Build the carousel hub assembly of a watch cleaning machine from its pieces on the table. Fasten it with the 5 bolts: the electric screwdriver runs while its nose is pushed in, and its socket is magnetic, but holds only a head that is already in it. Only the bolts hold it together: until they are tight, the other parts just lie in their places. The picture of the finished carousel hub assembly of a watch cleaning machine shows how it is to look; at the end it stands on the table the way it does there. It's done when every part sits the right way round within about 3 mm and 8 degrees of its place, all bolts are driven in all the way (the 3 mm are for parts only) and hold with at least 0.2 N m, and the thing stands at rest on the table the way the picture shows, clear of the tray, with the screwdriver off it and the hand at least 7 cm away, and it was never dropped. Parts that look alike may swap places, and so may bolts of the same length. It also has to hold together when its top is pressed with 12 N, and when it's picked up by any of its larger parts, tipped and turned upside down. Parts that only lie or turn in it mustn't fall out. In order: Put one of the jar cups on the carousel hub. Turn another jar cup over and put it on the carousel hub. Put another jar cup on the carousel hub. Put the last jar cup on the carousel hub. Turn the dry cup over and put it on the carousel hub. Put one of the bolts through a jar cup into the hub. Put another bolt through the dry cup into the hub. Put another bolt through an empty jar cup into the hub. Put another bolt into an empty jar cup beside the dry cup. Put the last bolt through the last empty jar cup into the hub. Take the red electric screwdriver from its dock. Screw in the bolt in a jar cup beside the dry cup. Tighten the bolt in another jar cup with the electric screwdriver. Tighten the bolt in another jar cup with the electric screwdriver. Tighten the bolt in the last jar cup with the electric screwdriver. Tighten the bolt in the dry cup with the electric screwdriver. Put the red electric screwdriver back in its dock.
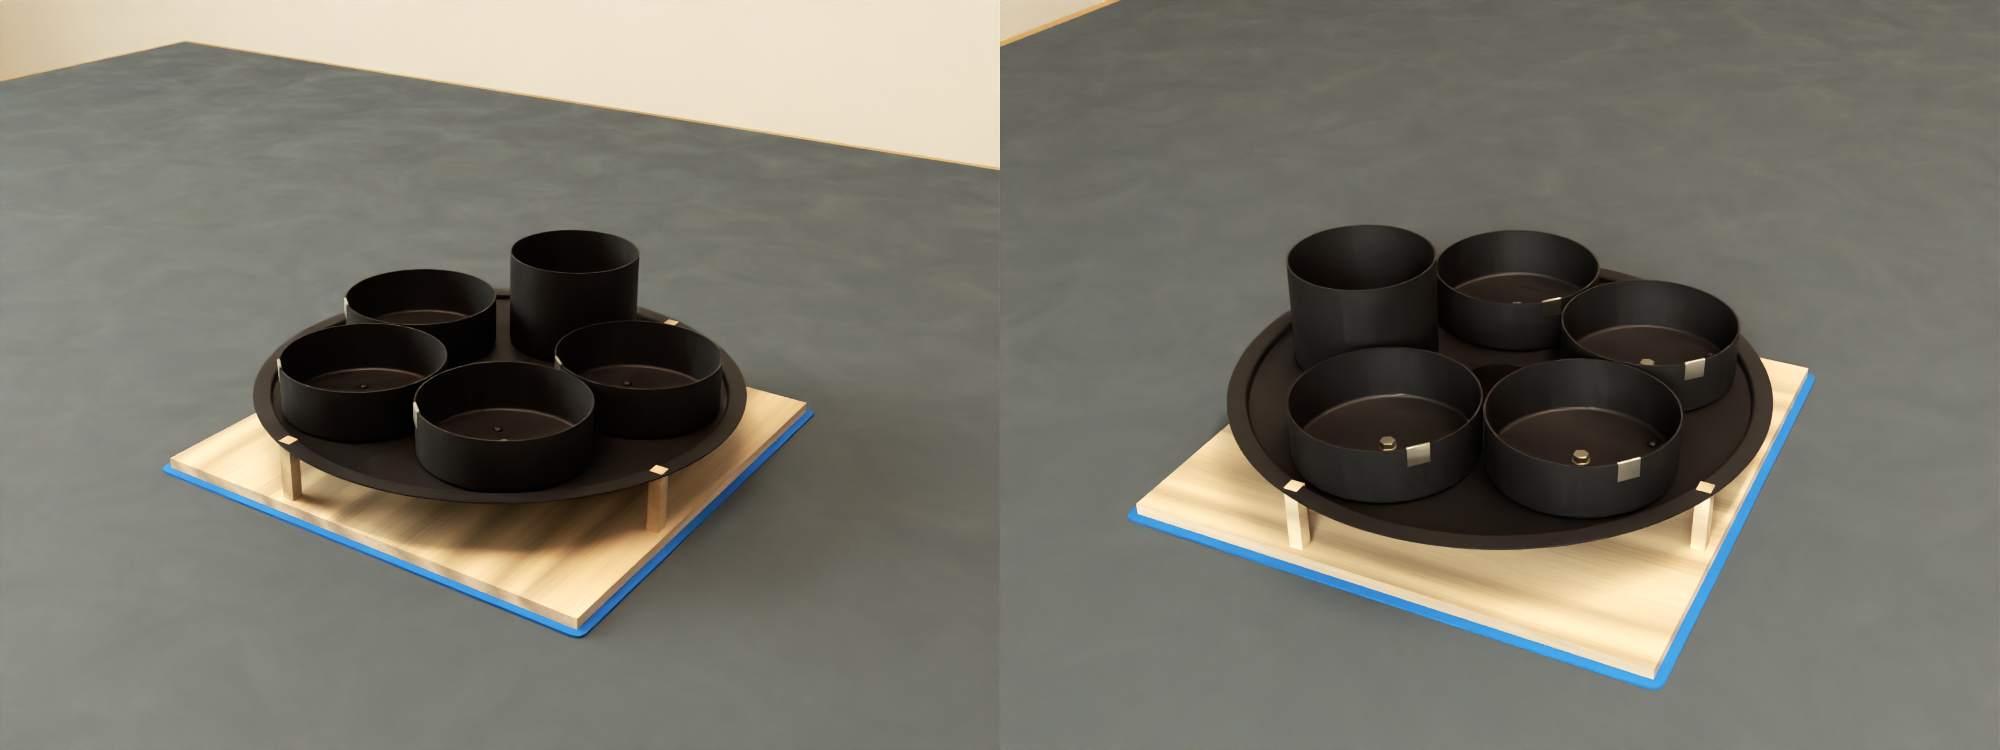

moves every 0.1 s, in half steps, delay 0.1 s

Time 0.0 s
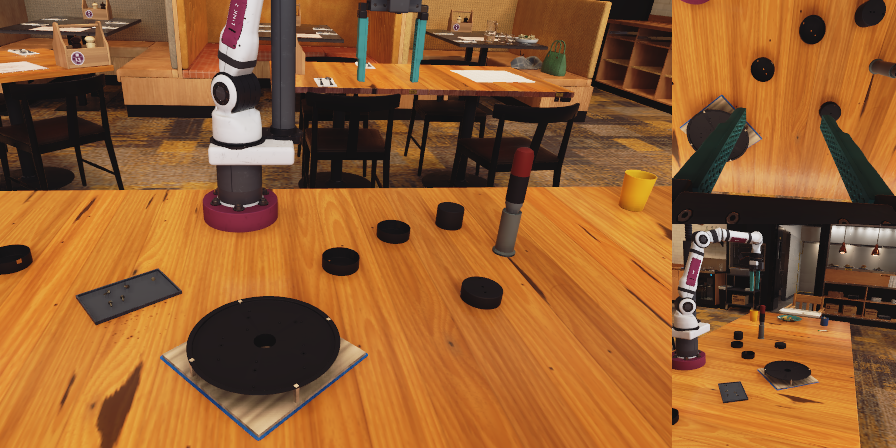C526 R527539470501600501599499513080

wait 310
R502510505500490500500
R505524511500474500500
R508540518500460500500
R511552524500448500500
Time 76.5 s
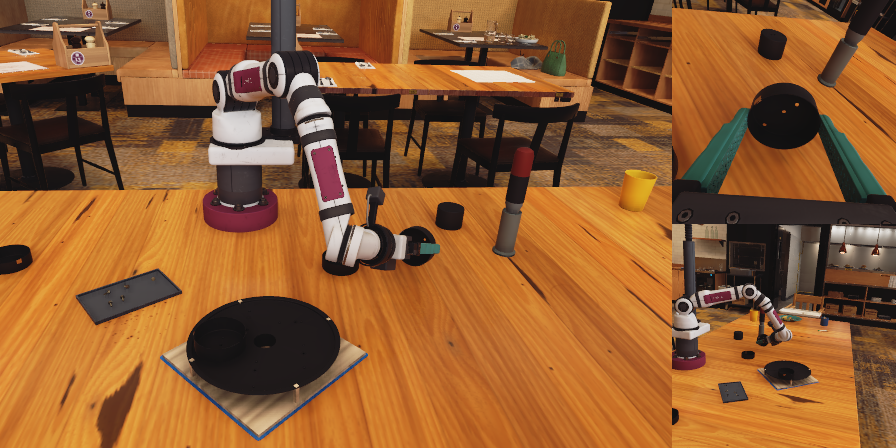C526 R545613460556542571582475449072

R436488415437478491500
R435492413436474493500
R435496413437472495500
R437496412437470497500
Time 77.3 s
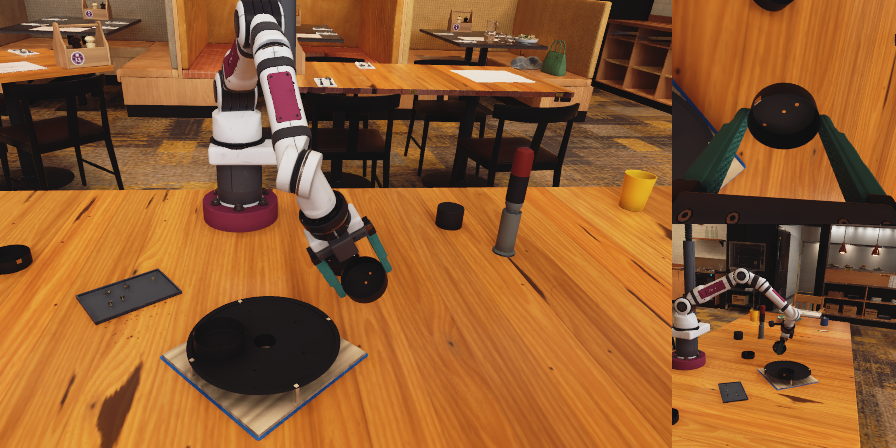C526 R518610423539586532585453524072

R436506410444462512500
R436508410446460515500
R438510414448462516500
R447510425455466518500
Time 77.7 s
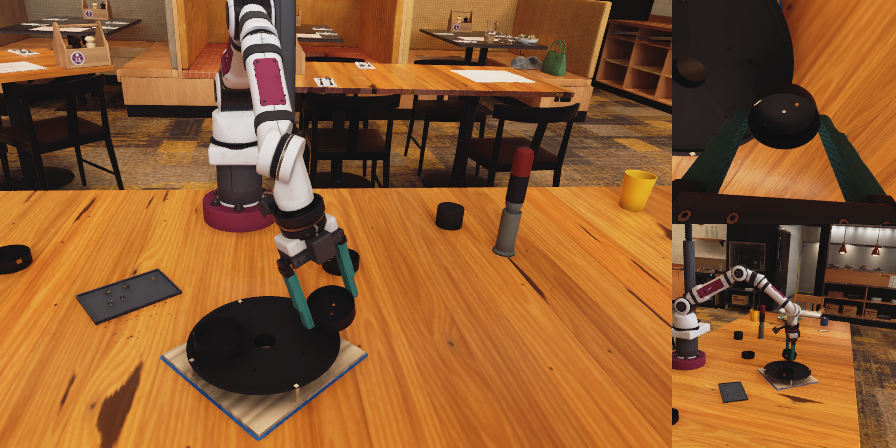C526 R505612404527596505575476562072

R462512443465474515500
R477518467479484512500
R486520484490492507500
R494514492495496502500
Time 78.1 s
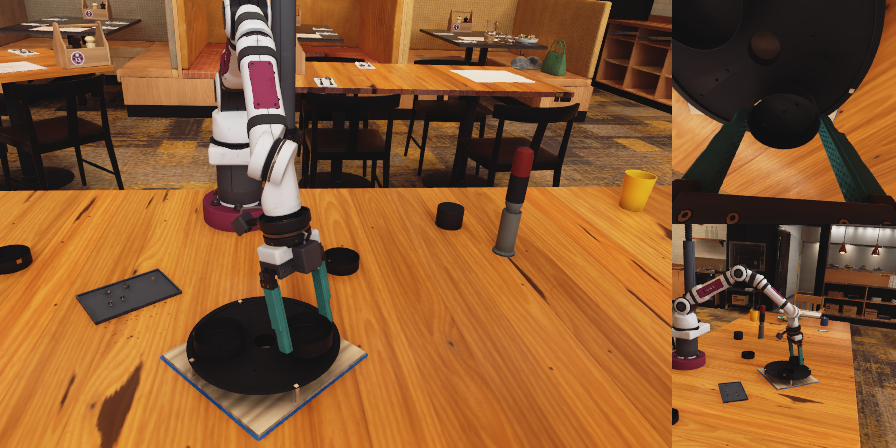C526 R498615394519598488564497576072

R498506495
R499502498
hold
hold
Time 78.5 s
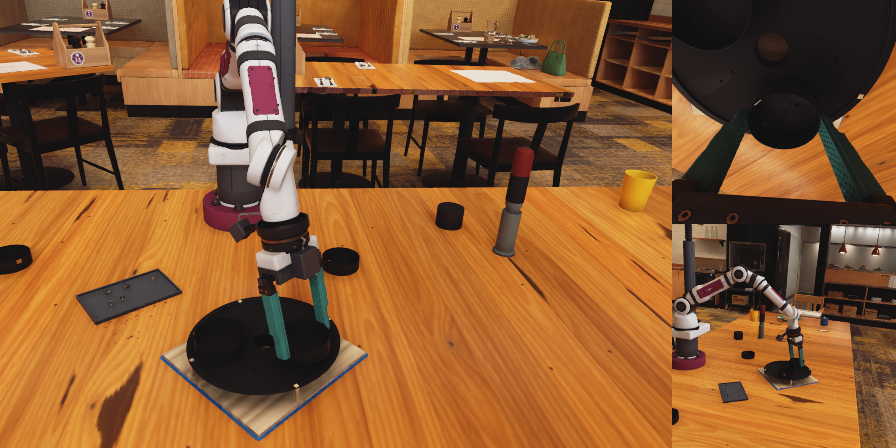C526 R497616393518597487563498577072

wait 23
R500502500
R498506501
R498508501
R500510500
R500510500
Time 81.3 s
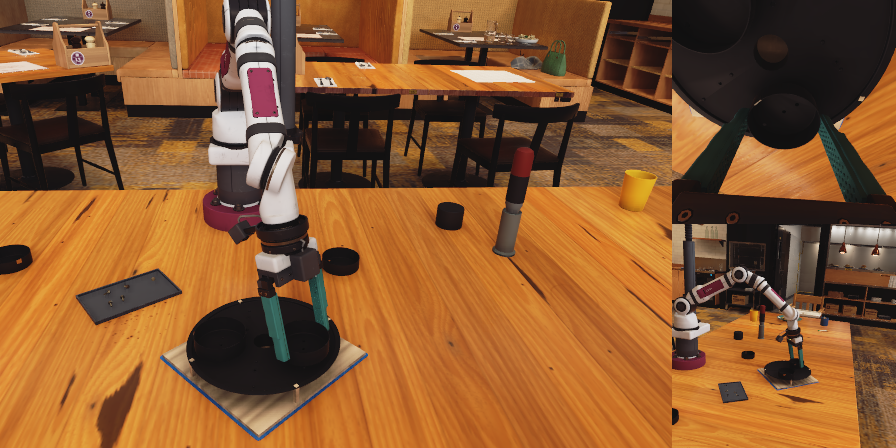C526 R497617393518597487564498577072

R500508500
R500508500
R500506500
R500506500
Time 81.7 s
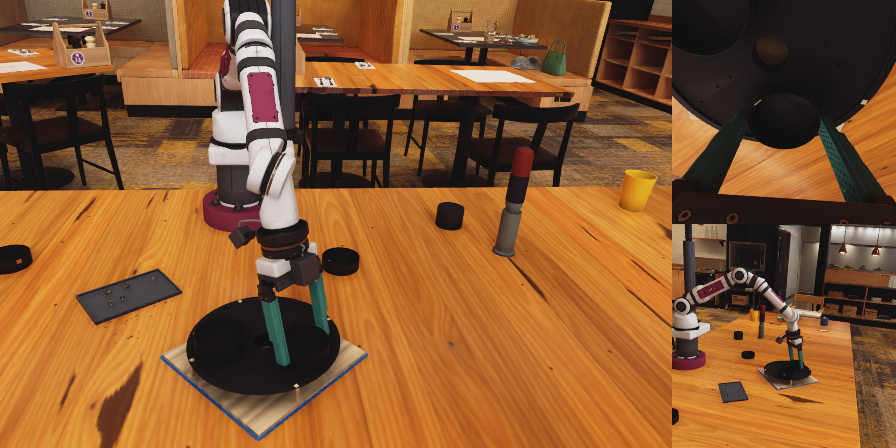C526 R497619393518597487564498577072

hold
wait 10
R500506500500500500514
R500502500
hold
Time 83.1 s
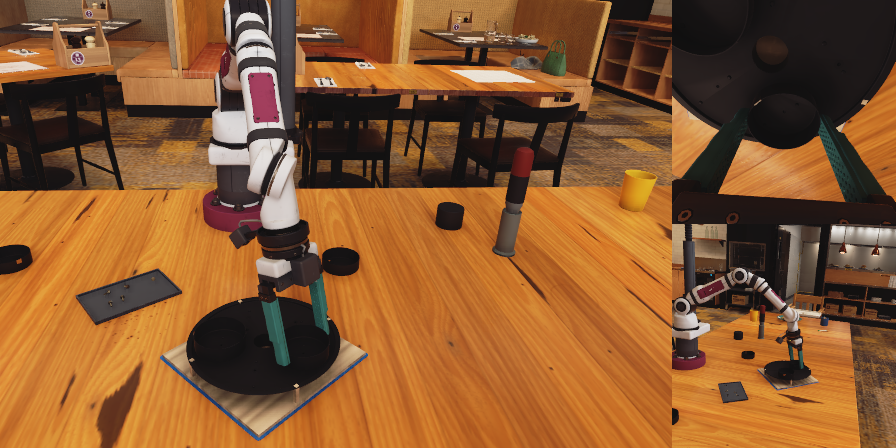C526 R497619393518598487564498577079

R501498497
hold
hold
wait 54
R501496502
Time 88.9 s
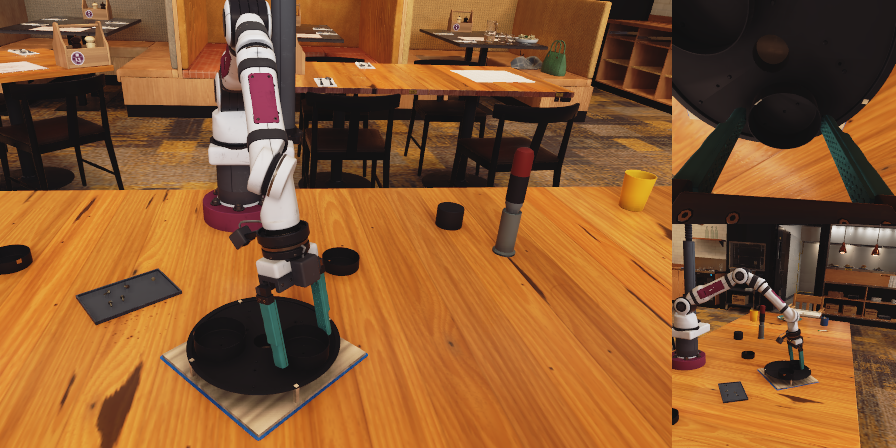C526 R497619393518597487564498577080

R499476503
R500460509502504499500
R504458529506516499500
R512466556512528501500
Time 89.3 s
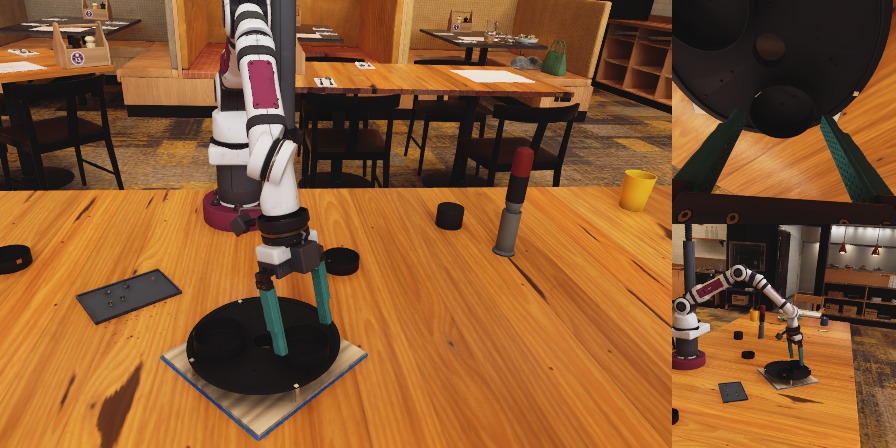C526 R497613395518597487566497575080

R519474583516538502500
R523480601518544501500
R523486610519546503500
R522490615519546505500
